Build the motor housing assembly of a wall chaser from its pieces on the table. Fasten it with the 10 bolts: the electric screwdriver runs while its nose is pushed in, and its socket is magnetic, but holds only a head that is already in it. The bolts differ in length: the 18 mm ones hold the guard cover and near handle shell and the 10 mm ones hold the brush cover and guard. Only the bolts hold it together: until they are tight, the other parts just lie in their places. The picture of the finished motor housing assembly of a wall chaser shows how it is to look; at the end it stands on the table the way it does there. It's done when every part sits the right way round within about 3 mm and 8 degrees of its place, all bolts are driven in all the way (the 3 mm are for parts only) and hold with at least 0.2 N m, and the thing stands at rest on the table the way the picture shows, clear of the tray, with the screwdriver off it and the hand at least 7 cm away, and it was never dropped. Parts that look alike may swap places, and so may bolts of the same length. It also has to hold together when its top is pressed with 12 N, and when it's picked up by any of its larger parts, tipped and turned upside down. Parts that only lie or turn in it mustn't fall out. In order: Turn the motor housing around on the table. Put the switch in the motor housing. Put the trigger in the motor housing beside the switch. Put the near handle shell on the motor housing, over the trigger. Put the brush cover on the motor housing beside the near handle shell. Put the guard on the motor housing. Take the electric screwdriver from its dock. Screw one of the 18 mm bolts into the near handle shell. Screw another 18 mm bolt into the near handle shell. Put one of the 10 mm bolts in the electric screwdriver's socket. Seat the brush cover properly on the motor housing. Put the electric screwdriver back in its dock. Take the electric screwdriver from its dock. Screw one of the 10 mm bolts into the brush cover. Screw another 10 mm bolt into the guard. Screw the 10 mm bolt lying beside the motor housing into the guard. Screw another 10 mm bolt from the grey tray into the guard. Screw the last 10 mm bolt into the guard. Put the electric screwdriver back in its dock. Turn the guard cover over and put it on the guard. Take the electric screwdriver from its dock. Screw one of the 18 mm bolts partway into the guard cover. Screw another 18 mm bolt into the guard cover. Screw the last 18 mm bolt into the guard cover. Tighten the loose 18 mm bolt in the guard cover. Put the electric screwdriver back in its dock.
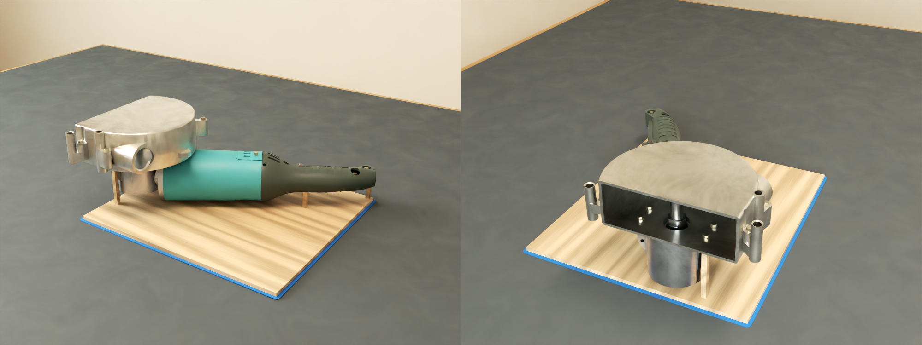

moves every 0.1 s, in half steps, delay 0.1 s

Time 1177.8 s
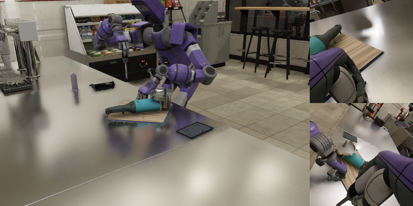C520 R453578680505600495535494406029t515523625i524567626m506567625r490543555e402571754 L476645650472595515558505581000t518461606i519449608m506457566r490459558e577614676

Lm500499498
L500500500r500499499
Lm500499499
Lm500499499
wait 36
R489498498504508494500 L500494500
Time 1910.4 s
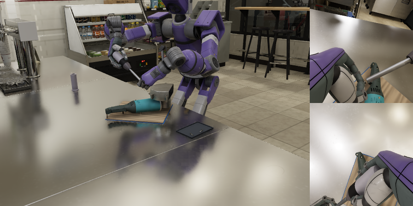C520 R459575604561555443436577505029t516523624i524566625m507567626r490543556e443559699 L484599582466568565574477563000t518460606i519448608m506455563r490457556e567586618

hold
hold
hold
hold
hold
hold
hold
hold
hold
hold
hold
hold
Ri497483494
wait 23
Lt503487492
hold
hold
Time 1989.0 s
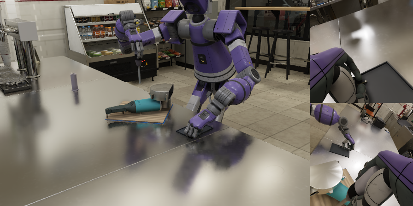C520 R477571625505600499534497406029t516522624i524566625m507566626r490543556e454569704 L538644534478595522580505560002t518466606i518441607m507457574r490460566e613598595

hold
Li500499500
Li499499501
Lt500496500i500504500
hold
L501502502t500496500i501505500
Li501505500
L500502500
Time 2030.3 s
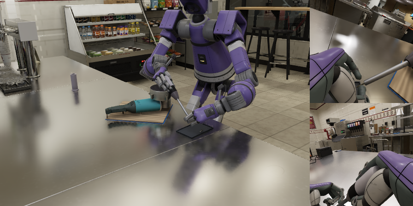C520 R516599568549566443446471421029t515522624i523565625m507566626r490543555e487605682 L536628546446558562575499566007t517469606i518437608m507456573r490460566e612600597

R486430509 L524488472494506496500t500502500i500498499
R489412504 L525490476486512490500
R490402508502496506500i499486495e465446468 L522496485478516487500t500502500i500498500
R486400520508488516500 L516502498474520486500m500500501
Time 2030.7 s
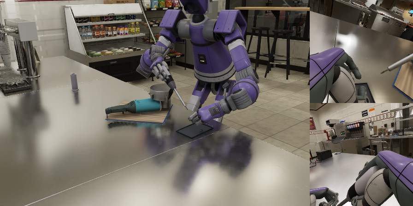C520 R513586570549566443446471421029t515522624i523565625m507566626r490543555e483600679 L541626541451563561578500563009t517470606i518436607m507456574r490460566e612596594

R476412534516480526500 L512506504473522484500
R467440544523474534500 L510506505475520484500
R461466551527470539500 L510506503475520484500
R456482554528468543500 L511506500473520484500
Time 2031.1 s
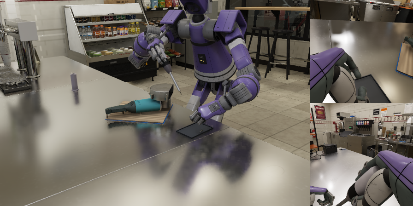C520 R509569577543579457462472412029t515522624i524565625m507566626r490543555e472583675 L544628541468578553586501550011t517471606i518435608m507456574r490460566e613593592

R458492554528468543500 L511506500475520484500
R460494553528468543500 L511508502475520484500
R465500549525470540500 L511512502476520486500
R470508545524472536500 L510518503481516488500
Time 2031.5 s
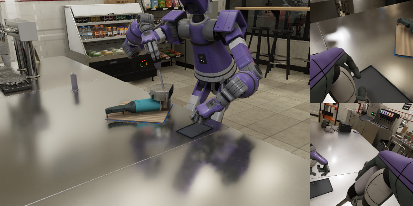C520 R498567591518597486496486401029t515522624i524565625m507566626r490543555e462566677 L548630540487592538594498535011t517471606i518435608m507456574r490460566e615591591

R476512534519480527500 L505522502486512492500
R487516516509490514500 L503522501
R497514503 L500518500
R500510500 L500510500
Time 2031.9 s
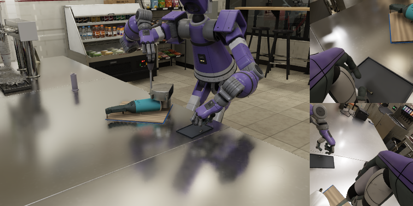C520 R493571597503600497509497400029t515522624i524565625m507567626r490543555e461564679 L549635540495595531596496528011t517471606i518435608m507456574r490460566e615592591

R500504500
hold
Rt504531490
R499498498
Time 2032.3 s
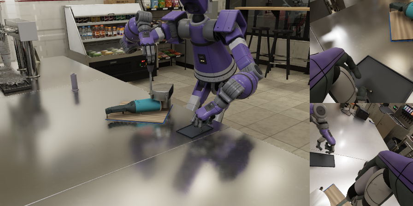C520 R493572597503600497509497400029t515522624i524565625m507567626r490543555e461565679 L549636540494595531596496528011t517471606i518435608m507456574r490460566e615592591

hold
hold
hold
hold
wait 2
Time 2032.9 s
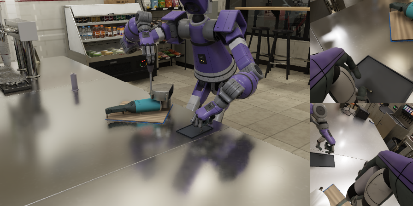C520 R493572597503600497509497400029t516522624i524565625m507566626r490543556e461565679 L549636540494595531596496528011t517471606i518435608m507456574r490460566e615592591

Rt502531490
hold
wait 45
Ri497485496
hold
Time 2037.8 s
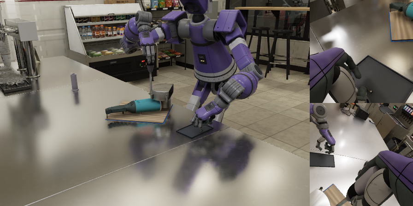C520 R493572597503600497509497400029t516522624i524565625m507566626r490543555e461565679 L549636540494595531596496528011t517471606i518435608m507456574r490460566e615592591

Ri497485495m499485493
hold
hold
hold
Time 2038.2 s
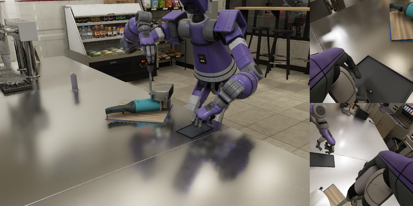C520 R493572597503600497509497400029t516522624i524565625m507566626r490543555e461565679 L549636540494595531596496528011t517471606i518435608m507456574r490460566e615592591

hold
Ri498486495
hold
hold
hold
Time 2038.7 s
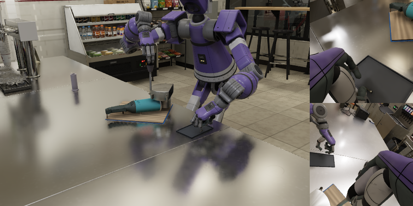C520 R493572597503600497509497400029t516522624i524565625m506566626r490543555e461565679 L549636540494595531596496528011t517471606i518435608m507456574r490460566e615592591

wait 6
R503498501
R504500505
R504502505
R501504504
R501502504
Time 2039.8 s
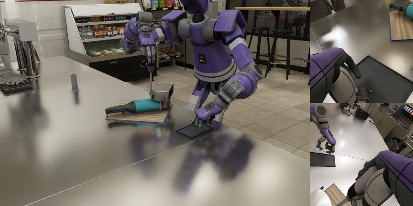C520 R494573598503600497509497400029t516522624i524565625m506566626r490543555e461565679 L549636540494595531596496528011t517471606i518435608m507456574r490460566e615592591

R501500502
hold
Rt502531490
hold
R501498502
hold
R500498500
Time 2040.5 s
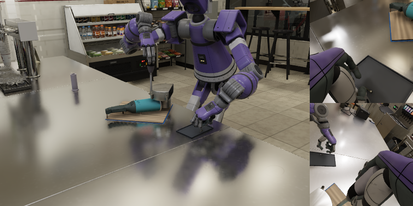C520 R494573598503600497509497400029t516522624i524565625m506566626r490543555e461566680 L549636540494595531596496528011t517471606i518435608m507456574r490460566e615592591

hold
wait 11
R502498499
hold
R500500500
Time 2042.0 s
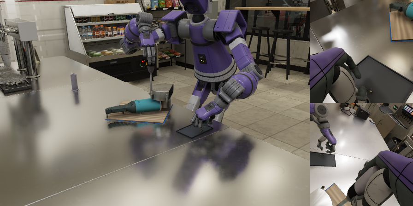C520 R494573598503600497509497400029t516522624i524565625m506566626r490543555e461566680 L549636540494595531596496528011t517471606i518435608m507456574r490460566e615592591

R498502501
hold
R500500500t501531490m500485494
hold
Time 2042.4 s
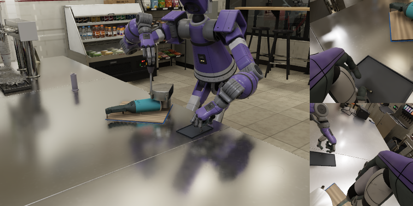C520 R494574598503600497509497400029t515522624i524565625m507566626r490543555e461566680 L549636540494595531596496528011t517471606i518435608m507456574r490460566e615592591

R501500502
R501500502t503531490
hold
hold
R500498500
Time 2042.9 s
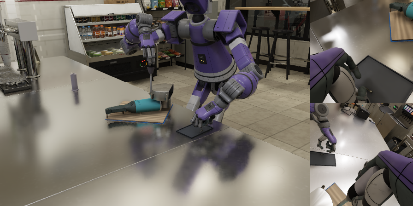C520 R494574598503600497509497400029t514522624i524565625m508567626r490543555e461566680 L549636540494595531596496528011t517471606i518435608m507456574r490460566e615592591

Rt504531490
hold
hold
hold
hold
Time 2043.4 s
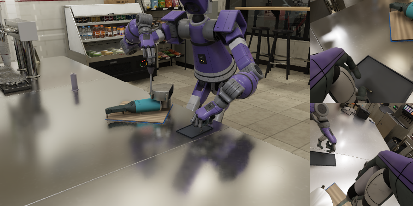C520 R494575598503600497509497400029t515522624i524565625m508567626r490543555e461566680 L549636540494595531596496528011t517471606i518435608m507456574r490460566e615592591

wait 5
Rt504532490
hold
hold
hold
hold
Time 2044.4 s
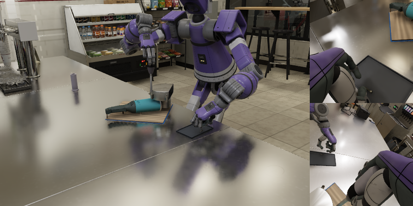C520 R494575598503600497509497400029t516522624i524565625m508567626r490543555e461566680 L549636540494595531596496528011t517471606i518435608m507456574r490460566e615592591

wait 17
Rt504532490
hold
Rm498485493
hold
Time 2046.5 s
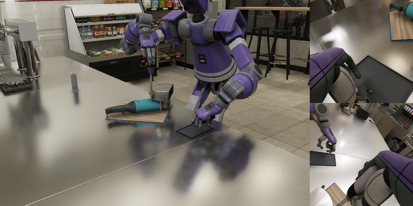C520 R494575598503600497509497400029t517522624i524566625m508566626r490543555e461566680 L549636540494595531596496528011t517471606i518435608m507456574r490460566e615592591

hold
Rt502531490
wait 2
Rm500485494
Rt501531490
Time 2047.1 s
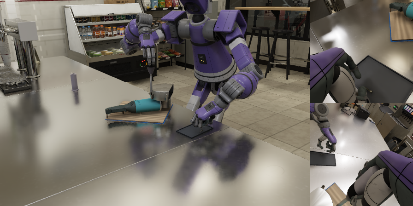C520 R494575598503600497509497400029t517522624i524566625m506566626r490543555e461566680 L549636540494595531596496528011t517471606i518435608m507456574r490460566e615592591

hold
hold
hold
hold
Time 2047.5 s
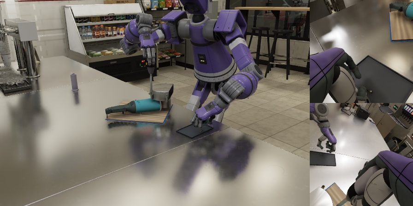C520 R494575598503600497509497400029t516522624i524566625m507566626r490543555e461566680 L549636540494595531596496528011t517471606i518435608m507456574r490460566e615592591

hold
R502500499
R502504499t501531490
R503506501
R501504502
R500502500
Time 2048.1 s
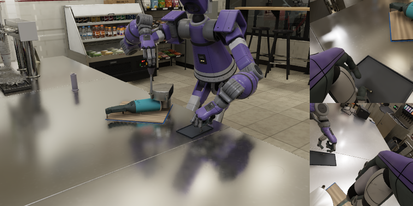C520 R494576598503600497509497400029t515522624i524566625m507567626r490543555e461567680 L549636540494595531596496528011t517471606i518435608m507456574r490460566e615592591

R500502500
R500502500
R499502498
R500498500
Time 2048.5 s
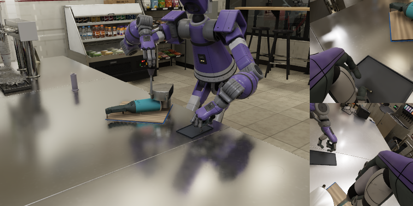C520 R494577598503600497509497400029t515522624i524566625m507567626r490543555e461568680 L549636540494595531596496528011t517471606i518435608m507456574r490460566e615592591

hold
hold
hold
hold
hold
hold
hold
Rt503531490
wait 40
R498498501
hold
hold
